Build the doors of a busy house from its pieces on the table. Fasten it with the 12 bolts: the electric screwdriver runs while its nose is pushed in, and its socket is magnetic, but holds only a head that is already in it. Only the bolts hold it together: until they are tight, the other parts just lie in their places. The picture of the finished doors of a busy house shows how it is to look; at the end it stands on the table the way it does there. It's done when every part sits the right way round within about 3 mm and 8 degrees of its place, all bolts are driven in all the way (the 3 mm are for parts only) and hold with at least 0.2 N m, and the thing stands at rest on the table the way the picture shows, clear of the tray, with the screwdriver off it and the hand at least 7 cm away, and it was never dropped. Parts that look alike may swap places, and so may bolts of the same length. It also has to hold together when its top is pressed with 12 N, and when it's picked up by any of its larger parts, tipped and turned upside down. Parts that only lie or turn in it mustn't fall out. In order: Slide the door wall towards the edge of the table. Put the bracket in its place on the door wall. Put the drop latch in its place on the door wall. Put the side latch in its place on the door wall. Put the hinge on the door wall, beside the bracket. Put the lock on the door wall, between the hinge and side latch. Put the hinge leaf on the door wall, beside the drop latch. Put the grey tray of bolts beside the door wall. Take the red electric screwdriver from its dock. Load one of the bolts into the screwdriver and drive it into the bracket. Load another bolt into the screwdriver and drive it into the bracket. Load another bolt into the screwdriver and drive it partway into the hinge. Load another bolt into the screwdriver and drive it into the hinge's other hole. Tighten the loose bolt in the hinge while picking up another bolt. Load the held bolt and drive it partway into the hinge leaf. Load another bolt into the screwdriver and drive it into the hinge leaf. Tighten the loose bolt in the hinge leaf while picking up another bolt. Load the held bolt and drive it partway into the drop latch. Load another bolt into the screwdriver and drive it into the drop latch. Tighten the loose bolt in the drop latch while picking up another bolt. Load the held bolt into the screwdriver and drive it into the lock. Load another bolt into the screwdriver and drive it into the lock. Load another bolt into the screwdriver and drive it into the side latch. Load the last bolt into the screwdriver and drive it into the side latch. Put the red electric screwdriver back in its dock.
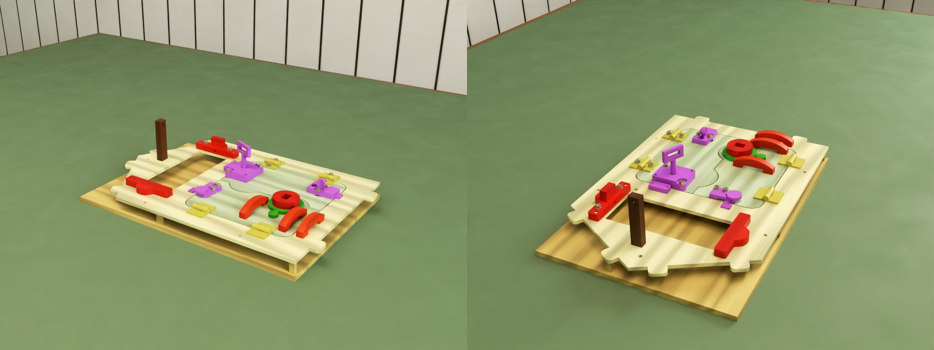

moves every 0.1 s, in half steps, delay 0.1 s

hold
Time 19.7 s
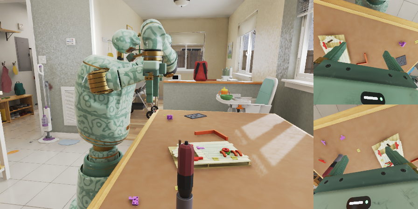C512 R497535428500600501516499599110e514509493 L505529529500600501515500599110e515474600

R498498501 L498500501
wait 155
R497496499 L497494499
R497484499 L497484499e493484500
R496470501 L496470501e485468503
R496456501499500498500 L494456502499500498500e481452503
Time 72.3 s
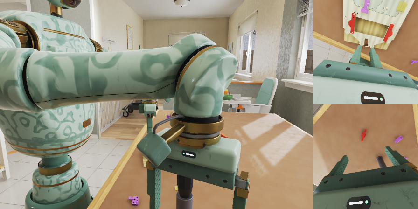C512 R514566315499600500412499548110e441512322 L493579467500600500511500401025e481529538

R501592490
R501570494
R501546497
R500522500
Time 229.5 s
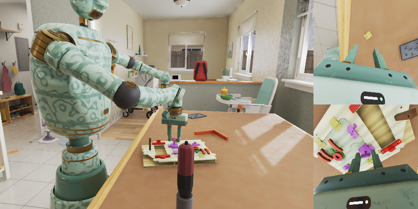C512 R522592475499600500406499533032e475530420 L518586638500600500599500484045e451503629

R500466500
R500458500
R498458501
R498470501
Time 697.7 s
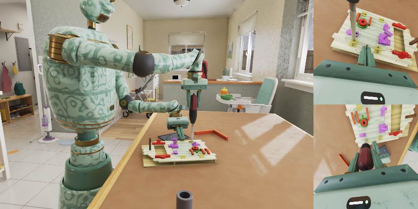C512 R545554487500600499401500489034e488505442 L533598492515556419402500482002e456563558

hold
R499498498
R497502499
R497504499
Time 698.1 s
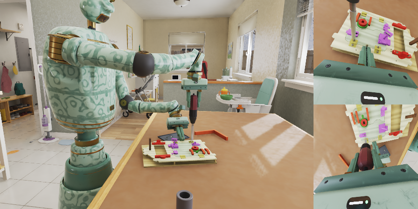C512 R545554487500600499401500489034e488505441 L533598492515556419402500482002e456563558

R500506500
R500508500
R500506500
hold
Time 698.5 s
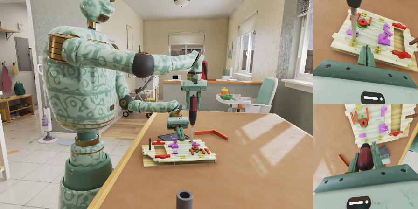C512 R545556487500600499401500489034e488506441 L533598492515556419402500482002e456563558

hold
hold
hold
hold
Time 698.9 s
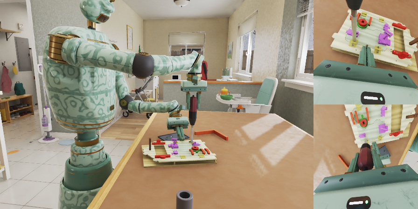C512 R545556487500600499401500489034e488506441 L533598492515556419402500482002e456563558

hold
hold
hold
R500502500
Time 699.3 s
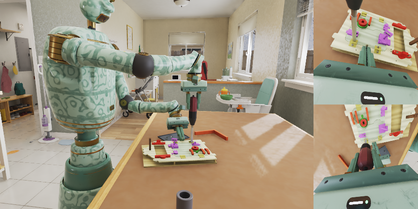C512 R545556487500600499401500489034e488506441 L533598492515556419402500482002e456563558

R500506500
R500508500
R500508500
hold
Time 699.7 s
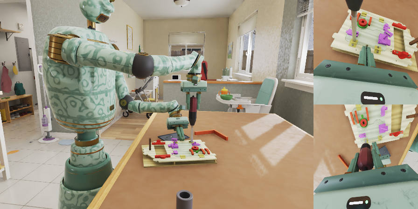C512 R545557487500600499401500489034e488507441 L533598492515556419402500481002e456563558

R500508500
hold
R502506499
R502506499
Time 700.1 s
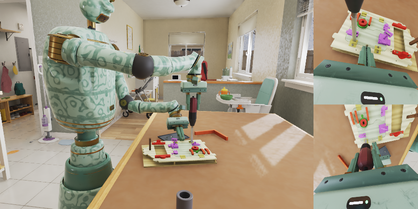C512 R545557487500600499401500489034e488507441 L533598492515556419402500481002e456563558

R500508500
R500508500
hold
hold
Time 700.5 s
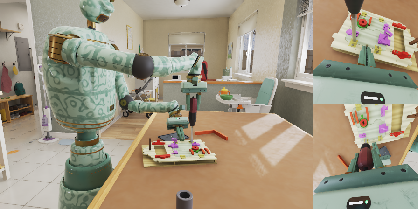C512 R545558487500600499401500489034e488507442 L533598492515556419402500481002e456563558

R499508498
hold
R502508499
R502508499
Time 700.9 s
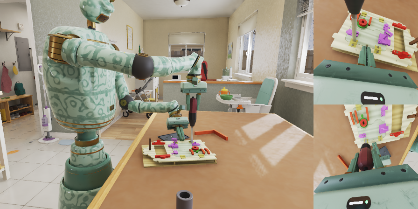C512 R544558487500600499401500489034e488507441 L533598492515556419402500481002e456563558

L498510501
R500508500
hold
R500510500
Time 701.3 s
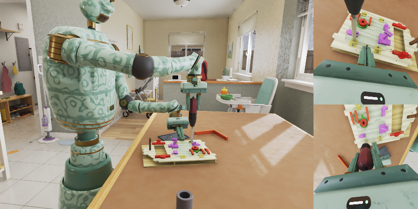C512 R545558487500600499401500489034e488507442 L533598492515556419402500481002e456563558

hold
hold
hold
hold
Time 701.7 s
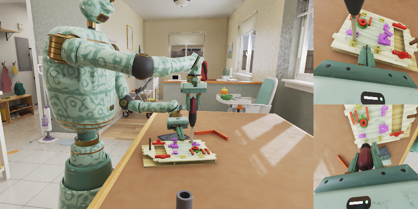C512 R545558487500600499401500489034e488507442 L533598492515556419402500481002e456563558

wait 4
Re497516502
hold
hold
hold
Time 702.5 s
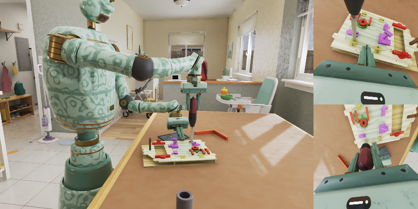C512 R545558487500600499401500489034e487509442 L533598492515556419402500481002e456563558

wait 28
R502504499
R502500499
R501490497
R499480498
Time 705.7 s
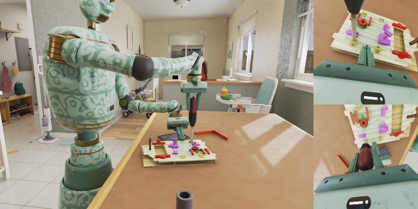C512 R545558487500600499401499489034e487508442 L533598492515556419402500481002e456563558

R502458499
R503434501
R503416501 L498504501
R502406499 L498498501
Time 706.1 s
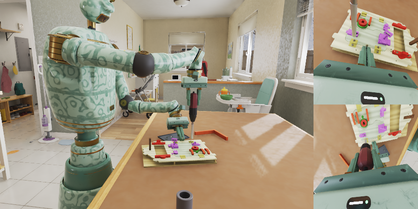C512 R545550486500600499401500489034e488504441 L533598492515556419402500482002e456563558

R502416499 L496486505
R497436499 L497472509
R497464499 L492458520
L490452531
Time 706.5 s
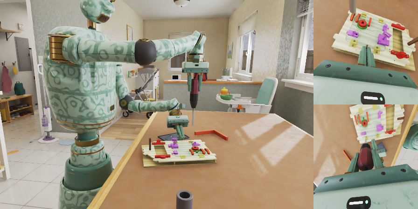C512 R545534486500600499401499489034e489494441 L533596493515557419402500481002e456564559

R498496501 L484450530506504494500
L480454521512510485500
L479466509523522470500
L484482501535532455500
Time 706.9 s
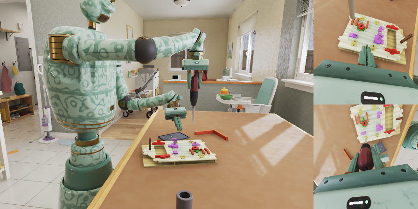C512 R545533486500600499401500489034e489493441 L530586498516560421401505484002e453565562

L487494499544540444500
L490502499548546439500
L489504498549550441500
L489504498551552444500
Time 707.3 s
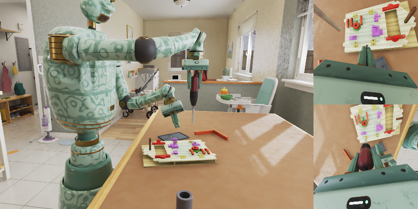C512 R545533486500600499401500489034e489493441 L528584498522574436411542517002e455565566

R490496499 L490502499553554446500
R478494500 L492500498554556447500
R454488500 L490502499555558449500
R425484500 L490500499556558450500
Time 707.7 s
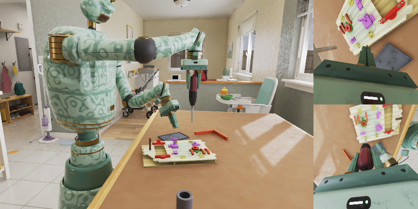C512 R543532486500600499401500489034e489493440 L526585498533583455448556565002e459564570

R415486499 L492500498556560455500
R421492500 L492498498558560457500
R445500501 L492498498559560458500
R470506498 L493496500561560459500
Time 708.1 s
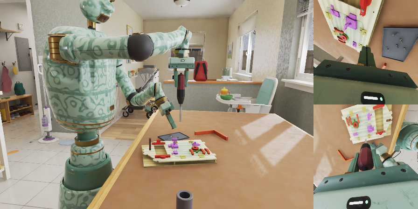C512 R528530486501600499401500489034e486491429 L525585498547584473500531595002e466561573

R487506499 L493494497564560462500e541476504
L495494496565560464500
L493496497565558464500
L491496497566558465500
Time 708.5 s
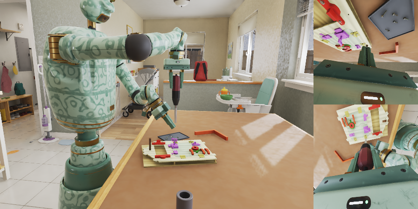C512 R524532486500600499401500489034e485491426 L523584497563576487548475584002e475556574

L491494497569558466500e537474494
L491494494569556466500
L493494493570554468500
L493494493571552467500e532472486
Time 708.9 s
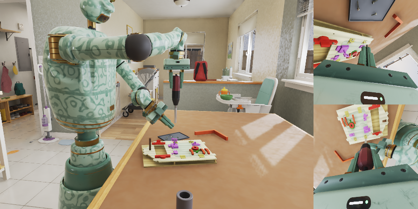C512 R524532486500600499401500489034e485491426 L522583496576565492561434543002e481552573

R498496501 L491492494573550465500
L490492492573548465500
L491492489576546466500e528468477
L491492489578544465500
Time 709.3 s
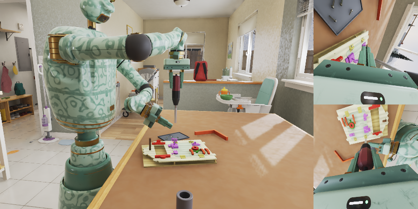C512 R524532486500600499401500489034e485491426 L520581494588546491542413473002e488545568

L489490491576542463500
L486490490576540463500e524468474
L488490489577538460500
L491492489576536459500
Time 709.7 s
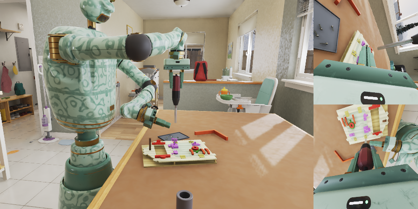C512 R524532486500600499401500489034e485491426 L518580492594530485509432427002e492540564

L489494488571532459500e517466467
L492494488568528462500
L506496487554522469500
L519498485536514478500e509482484
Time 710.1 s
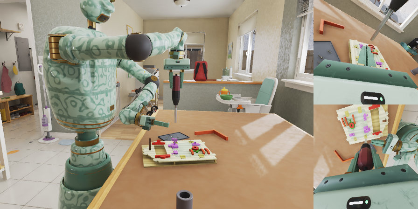C512 R524532486500600499401500489034e485491426 L516579490595512473475481405002e495533558

L524498486517508489500
L521500491e503496501
L511500495
L502500499500500500500
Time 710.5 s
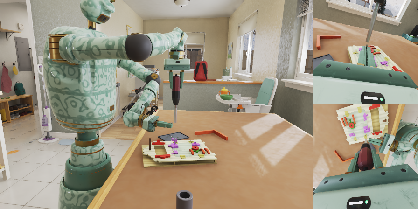C512 R524532486500600499401500489034e485491426 L521579487594507467467500405002e496530555

hold
hold
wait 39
L500498500
L505500497e499502503
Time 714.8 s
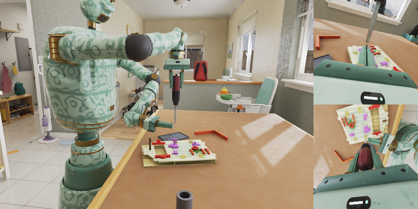C512 R524532486500600499401500489034e485491426 L521579487594507467467500406002e496530555

L509500496
L511500495e499504506
L511498495
L508498497
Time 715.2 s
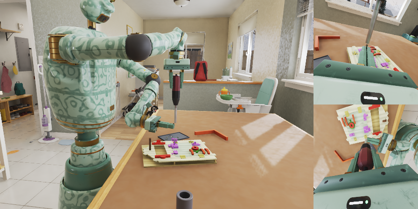C512 R524532486500600499401500489034e485491426 L523579486594507468467500405002e496531556

L503494498
L500492500
L498490501
L497488502
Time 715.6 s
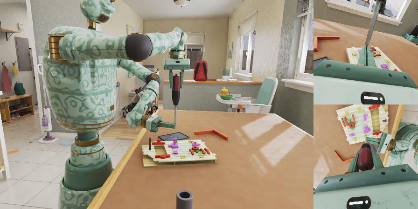C512 R524532486500600499401500489034e485491426 L524578486594507467467500405002e497530556

L496486501
L496486501
L498486501501500497500
L498486501
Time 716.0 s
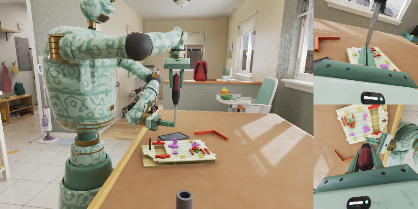C512 R524531486499600499401499489034e485490426 L524577486594508467467500405002e497529557

L499486498
hold
hold
hold
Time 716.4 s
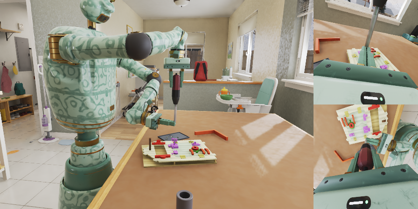C512 R524531486499600499401499489034e485490427 L524576486594508468467500405002e498529557

hold
hold
hold
hold
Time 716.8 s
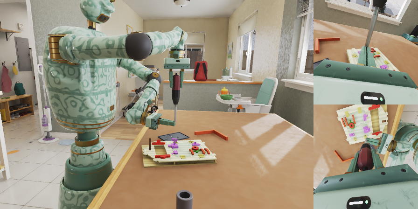C512 R524531486499600499401499489034e485490427 L524576486594508467467500406002e498529557

hold
hold
hold
hold
